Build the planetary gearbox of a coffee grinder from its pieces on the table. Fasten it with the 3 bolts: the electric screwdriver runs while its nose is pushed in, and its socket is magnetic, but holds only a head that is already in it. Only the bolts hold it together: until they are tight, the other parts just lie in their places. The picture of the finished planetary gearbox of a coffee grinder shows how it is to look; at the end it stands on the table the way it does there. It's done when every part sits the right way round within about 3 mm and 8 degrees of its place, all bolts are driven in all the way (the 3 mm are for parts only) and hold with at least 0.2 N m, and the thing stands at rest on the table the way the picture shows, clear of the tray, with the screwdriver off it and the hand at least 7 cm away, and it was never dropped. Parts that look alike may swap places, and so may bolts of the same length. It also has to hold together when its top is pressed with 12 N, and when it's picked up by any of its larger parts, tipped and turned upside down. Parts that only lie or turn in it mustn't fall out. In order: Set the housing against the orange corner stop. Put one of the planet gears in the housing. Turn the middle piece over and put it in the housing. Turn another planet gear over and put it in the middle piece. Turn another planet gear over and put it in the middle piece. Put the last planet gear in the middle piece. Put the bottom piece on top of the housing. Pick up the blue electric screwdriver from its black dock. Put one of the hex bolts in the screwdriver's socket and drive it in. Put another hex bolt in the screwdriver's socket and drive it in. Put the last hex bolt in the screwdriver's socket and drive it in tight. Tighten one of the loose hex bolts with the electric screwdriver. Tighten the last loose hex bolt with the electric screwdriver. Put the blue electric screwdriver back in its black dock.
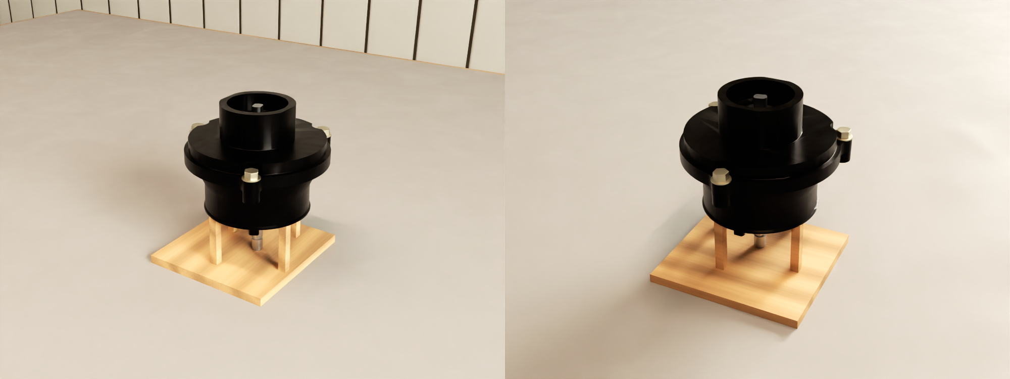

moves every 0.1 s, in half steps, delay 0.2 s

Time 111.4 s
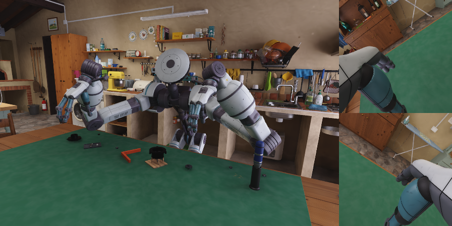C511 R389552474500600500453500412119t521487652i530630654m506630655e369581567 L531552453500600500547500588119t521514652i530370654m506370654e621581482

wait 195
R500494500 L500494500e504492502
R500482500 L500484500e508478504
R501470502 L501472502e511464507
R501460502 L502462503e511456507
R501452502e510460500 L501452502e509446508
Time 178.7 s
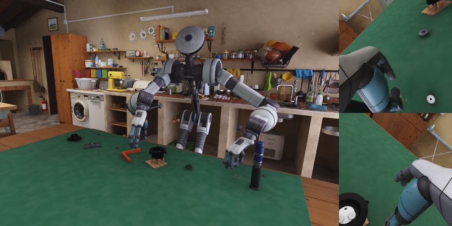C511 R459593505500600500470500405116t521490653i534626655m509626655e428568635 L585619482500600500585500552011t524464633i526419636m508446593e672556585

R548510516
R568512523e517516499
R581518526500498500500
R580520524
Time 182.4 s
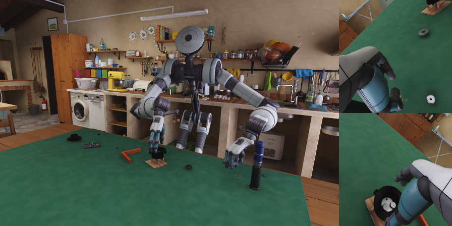C511 R483602513500600500470499405116t521490653i534626655m509626655e437577636 L585619482500600500585500552011t524464633i526419636m508446593e672556585

R500524500t500503501i500499500m500499500
R501524502t500513502i500495501m500494500
R500518500t500524503i499489502m500488500
R500512500t501529502i499486502m500486500e497498502
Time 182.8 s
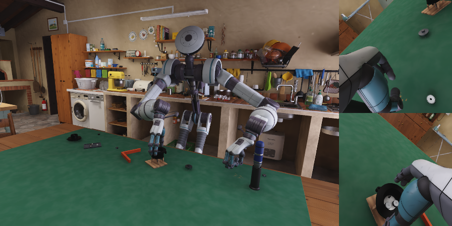C511 R483607513500600500470500405112t521492653i534624655m509625655e437579637 L585619482500600500585500552011t524464633i526419636m508446593e672556585

R500508500t500491498i500502499m500502500
R499506498t500487497m500506500
Rt500485497i501506498m500507500
R500502500t500493499m500503500
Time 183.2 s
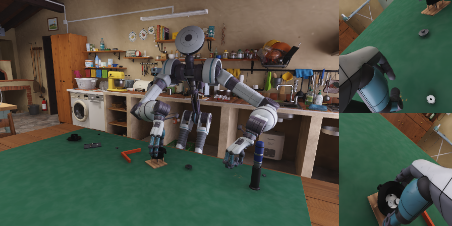C511 R483609513500600500470500405096t521502655i533619656m509619655e437579638 L585619482500600500585500552011t524464633i526419636m508446593e672556586

Rt500499500i500501500m501500500
Rt500503501m500499500
Ri500499500
Ri500499500
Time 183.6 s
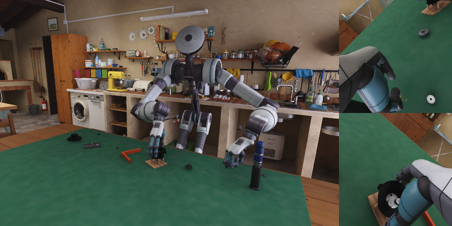C511 R483610513500600500470499405111t521492653i534624654m509623655e437579638 L585619482500600500585500552011t524464633i526419636m508446593e672556585

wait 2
Rt500499500i500499500
Rt500502500i500496500m500497500
Rt500506500i500492500m500493500
Rt500510500i500490500m500490500
Rt500509499i500489500m500489500
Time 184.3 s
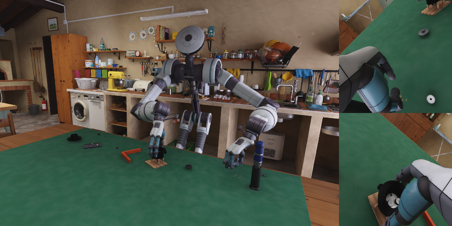C511 R483610513500600500470499405108t521493654i534621655m509622655e437579638 L585619482500600500585500552011t524464633i526419636m508446593e672556586

Rt500509499i500501500m500489500
Rt500498500i500498501m500501500
Rt500506501i499495501m500499500
Rt500513501i499491500m500496499
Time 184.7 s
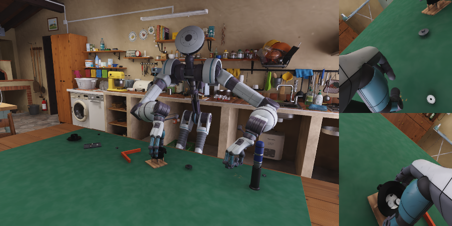C511 R483610513500600500470500405090t521502653i534615654m509611655e437579638 L585619482500600500585500552011t524464633i526419636m508446593e672556586

R502498499t501518501i499490500m500492499
hold
R500498500500500500500t501519500i500489500m500491499
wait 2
Rt501518500m500493500
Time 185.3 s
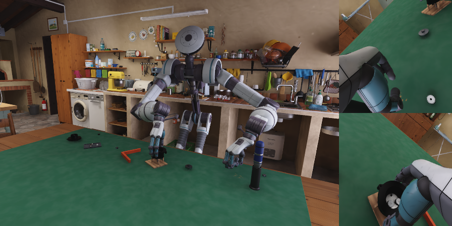C511 R483610513500600500470500405088t521504654i534613654m509611654e438579638 L585619482500600500585500552011t524464633i526419636m508446593e672556586

hold
hold
hold
hold
Ri498490501
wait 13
R500496500
R500494500
R500490500
R500478500
R500464500
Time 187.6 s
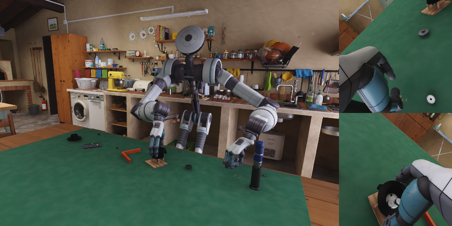C511 R483610513500600500470500405087t522504653i534613654m509610655e437579638 L585619482500600500585500552011t524464633i526419636m508446593e672556586

R495450504
R487450510
R470462520500502500500
R456476532502504499500
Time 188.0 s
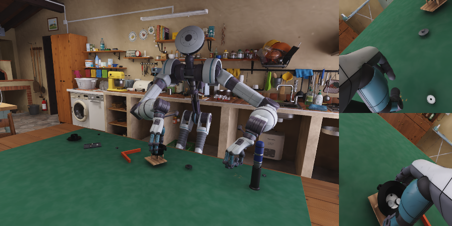C511 R483604513500600500470500405087t522504653i534613654m509610655e437578637 L585619482500600500585500552011t524464633i526419636m508446593e672556586

R439490542502504499500e455496540
R432496546500504500500 L500498500
R428502548500506500500t501518500
R431504548500506500500
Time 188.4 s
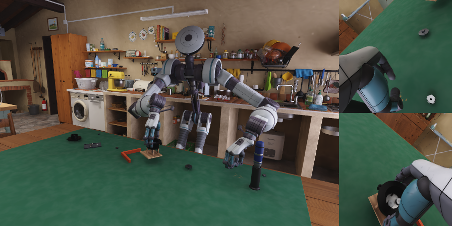C511 R474598519500600500468500405087t522504653i534613654m509609655e430576642 L585619482500600500585500552011t524464633i526419636m508446593e672556586

R439508542e462498552
R450512534501502502500
R462520522
R471530515
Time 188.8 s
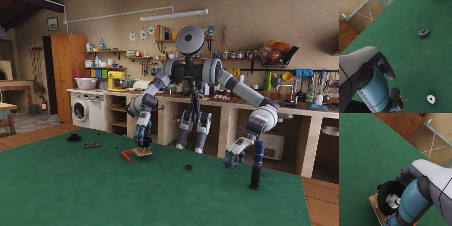C511 R460600529500600499465499406087t521504653i534613654m509609655e421577655 L585619482500600500585500552011t524464633i526419636m508446593e672556585

R476526508500502500500
R479522506
R482514503
R482508503
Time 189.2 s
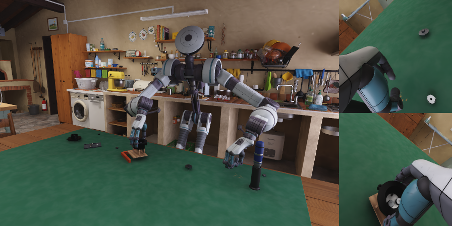C511 R453606533500600500464500407087t522504653i534613654m509609655e418578661 L585619482500600500585500552011t524464633i526419636m508446593e672556586

R485500504
R488498504
R491496502
R494498502
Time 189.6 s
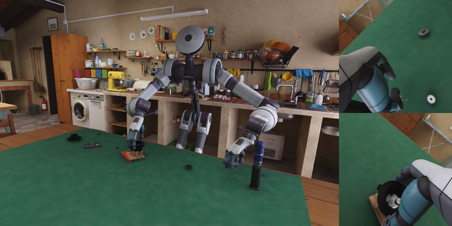C511 R449608534500600500464500407087t522504653i534613654m509609655e417578663 L585619482500600500585500552011t524464633i526419636m508446593e672556585

hold
Rt500518500
R500496500
hold
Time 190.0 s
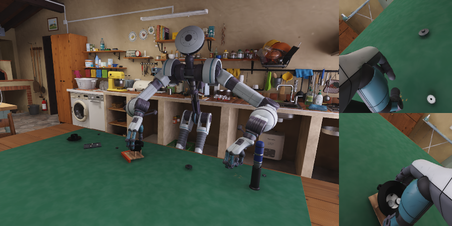C511 R448609534500600500464500407087t521504653i534613654m509609655e417578664 L585619482500600500585500552011t524464633i526419636m508446593e672556585

Rt501518500
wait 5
R500498500
R500500500e494494499
R500502500
R500500500
R500500500
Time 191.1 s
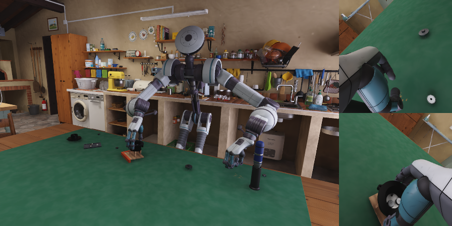C511 R448609534500600500464500407087t521504653i534613654m509609655e416578664 L585619482500600500585500552011t524464633i526419636m508446593e672556585

R501500502t502518500
R501502502
R500496500
Ri499488500
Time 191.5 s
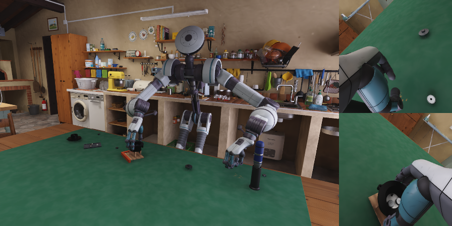C511 R448609534500600500464500407086t521504653i534613654m508609655e416578664 L585619482500600500585500552011t524464633i526419636m508446593e672556585

hold
hold
Ri499489501
hold
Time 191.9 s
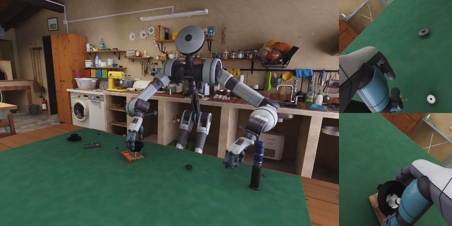C511 R448610534500600500464500407086t521504653i534613654m508609655e416578664 L585619482500600500585500552011t524464633i526419636m508446593e672556585

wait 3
Rt501518500
hold
R501500502t500511501i499493501m500497500
Rt500502500i500499500m500499500
Rt500499500i500501500m500501500
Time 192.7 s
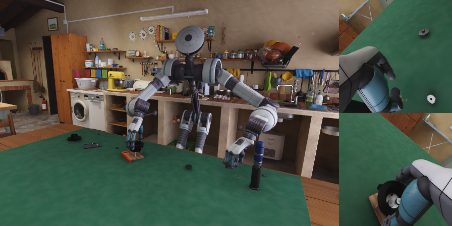C511 R448609534500600500464500407086t522504653i534613654m508609655e416578664 L585619482500600500585500552011t524464633i526419636m508446593e672556585

hold
Rt501500500i500501500m500501500
Rt501500500i500501500m500501500
Rt501496500i500504500m500504500
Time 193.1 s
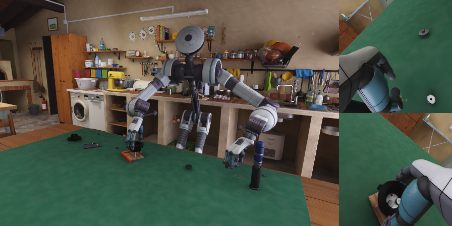C511 R448610534500600500464500407090t521502653i534615654m508610655e416578665 L585619482500600500585500552011t524464633i526419636m508446593e672556585

Rt500492500i500508500m501511499
Rt500489500i500510500m501515499
Rt500491499i500508500m501517498
Ri500503500m500509499
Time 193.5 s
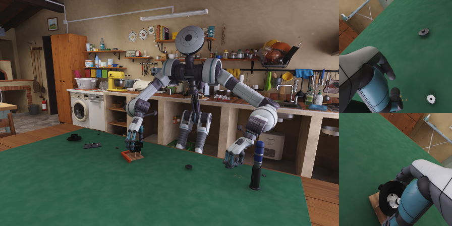C511 R448610534500600500464500407103t522496653i534621654m508619655e416578664 L585619482500600500585500552011t524464633i526419636m508446593e672556585

Rt500499500m500501500
Rm500496501
hold
hold
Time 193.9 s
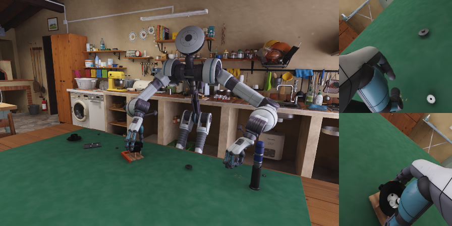C511 R448609534500600500464500407118t521489653i534626654m509629654e416578664 L585619482500600500585500552011t524464633i526419636m508446593e672556585

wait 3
R500496500
R500484500
R500466500
R499444498
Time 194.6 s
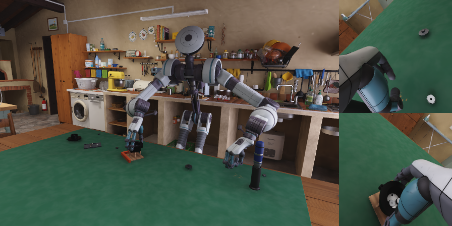C511 R448609534500600500464500407116t521490653i534626654m509627654e416578664 L585619482500600500585500552011t524464633i526419636m508446593e672556585

R500442497
R502464499
hold
hold
